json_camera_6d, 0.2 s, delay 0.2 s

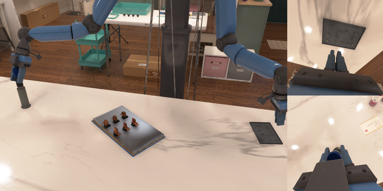R -622 -78 1255, -24 97 7, -88 -25 41, 36. L 586 111 1103, 19 84 50, 3 -51 86, 9. Camera 747, 0 -85 -52
{"right": {"position": [-0.622, -0.078, 1.255], "rotation": [-0.417, -0.036, -0.908, -0.877, -0.247, 0.413], "gripper": 0.036}, "left": {"position": [0.586, 0.111, 1.103], "rotation": [-0.980, 0.150, 0.127, 0.032, -0.514, 0.857], "gripper": 0.009}}

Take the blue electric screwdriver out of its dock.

{"right": {"position": [-0.621, -0.091, 1.247], "rotation": [-0.417, -0.035, -0.908, -0.877, -0.246, 0.412], "gripper": 0.000}, "left": {"position": [0.584, 0.111, 1.105], "rotation": [-0.974, 0.106, 0.200, 0.119, -0.511, 0.851], "gripper": 0.009}}
